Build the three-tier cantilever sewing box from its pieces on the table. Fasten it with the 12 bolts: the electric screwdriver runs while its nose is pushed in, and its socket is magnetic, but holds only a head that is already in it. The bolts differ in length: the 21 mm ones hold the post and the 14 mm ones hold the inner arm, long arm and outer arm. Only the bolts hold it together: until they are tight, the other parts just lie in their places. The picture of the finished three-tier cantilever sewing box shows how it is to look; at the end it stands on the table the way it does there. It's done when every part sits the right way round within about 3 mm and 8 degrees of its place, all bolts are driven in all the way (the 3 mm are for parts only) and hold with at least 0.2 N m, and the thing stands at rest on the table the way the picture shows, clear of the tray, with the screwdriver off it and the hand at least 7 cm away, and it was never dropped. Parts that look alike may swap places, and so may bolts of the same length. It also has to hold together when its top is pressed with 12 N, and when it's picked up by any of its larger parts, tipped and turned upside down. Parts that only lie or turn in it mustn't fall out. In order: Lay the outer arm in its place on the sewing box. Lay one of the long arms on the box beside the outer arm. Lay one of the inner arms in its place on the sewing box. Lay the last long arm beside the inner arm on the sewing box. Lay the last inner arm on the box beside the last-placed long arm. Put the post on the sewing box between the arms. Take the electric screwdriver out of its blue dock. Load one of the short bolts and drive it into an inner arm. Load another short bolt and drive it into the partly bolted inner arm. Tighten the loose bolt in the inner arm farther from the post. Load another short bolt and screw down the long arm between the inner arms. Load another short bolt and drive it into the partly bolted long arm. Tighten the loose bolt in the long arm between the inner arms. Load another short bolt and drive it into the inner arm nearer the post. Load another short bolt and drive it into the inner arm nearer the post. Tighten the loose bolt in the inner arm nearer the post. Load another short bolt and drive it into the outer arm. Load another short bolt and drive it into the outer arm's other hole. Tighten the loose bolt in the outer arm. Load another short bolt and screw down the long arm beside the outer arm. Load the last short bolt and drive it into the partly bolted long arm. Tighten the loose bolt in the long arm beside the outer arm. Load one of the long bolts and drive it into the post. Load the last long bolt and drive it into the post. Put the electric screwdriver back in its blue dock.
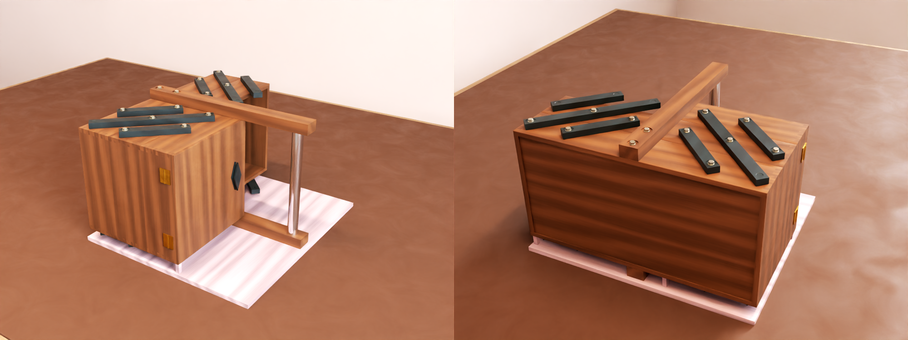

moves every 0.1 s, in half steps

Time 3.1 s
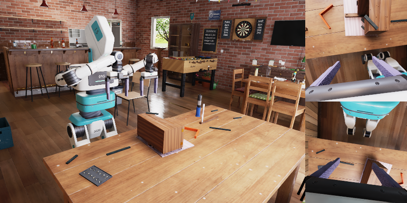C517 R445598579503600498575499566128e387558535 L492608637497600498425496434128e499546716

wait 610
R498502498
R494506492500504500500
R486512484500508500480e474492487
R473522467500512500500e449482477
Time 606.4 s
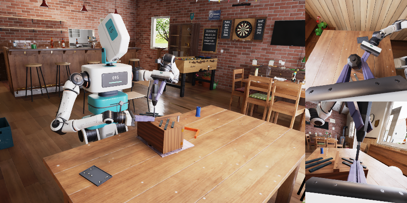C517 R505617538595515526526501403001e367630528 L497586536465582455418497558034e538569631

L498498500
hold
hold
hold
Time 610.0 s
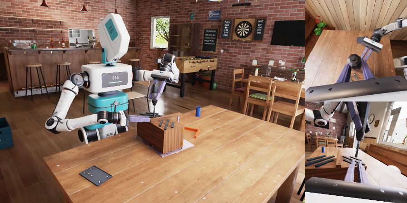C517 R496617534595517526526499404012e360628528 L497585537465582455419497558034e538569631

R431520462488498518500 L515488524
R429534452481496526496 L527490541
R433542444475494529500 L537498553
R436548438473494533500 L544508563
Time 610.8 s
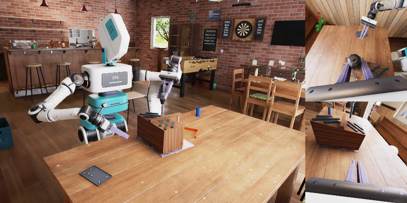C517 R467637509573565519541480411008e344608518 L510590556465582455419497558034e543574651

R432546436475488539500 L506530508
R432548436475486539500 L502522502
R432548436477484539500 L500510500
R430546434479484539500 L498502500
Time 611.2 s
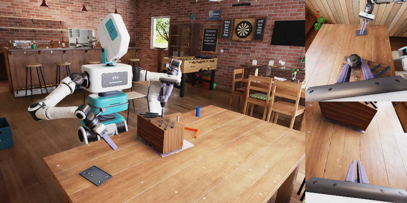C517 R452647495549586512557479420008e346602514 L510594556465582455419497558034e543576653

R428546434479484539500 L500500500
R426546438481484540500
R426546438483482540500
R428542438483482540500
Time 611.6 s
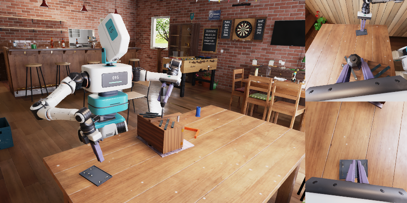C517 R436658481521598504572488431008e351600511 L510594556465582455419497558034e543576653

R434538442485484538500
R445534451487486532500
R463530463491490522500
R479520477494494514500
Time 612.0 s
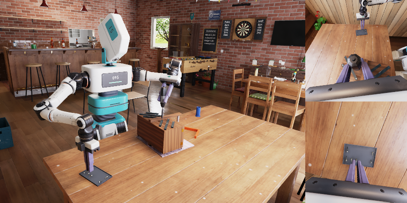C517 R426665472500600498579498439008e357599510 L510594556465582455419497558034e543576653

R488512490
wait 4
R500500500
hold
hold
hold
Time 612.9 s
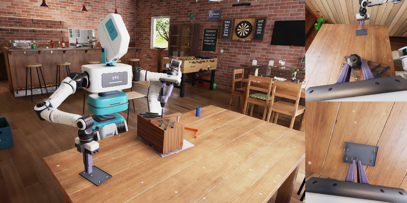C517 R425666471499600496580499439008e357599510 L510594556465582455419497558034e543576653

hold
hold
hold
hold
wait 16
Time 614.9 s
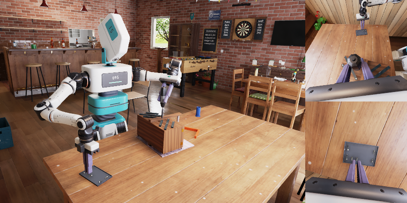C517 R425666471499600496580499439008e357599510 L510594556465582455419497558034e543576653

hold
hold
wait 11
R500506500 L500500502
R502514498 L500502502
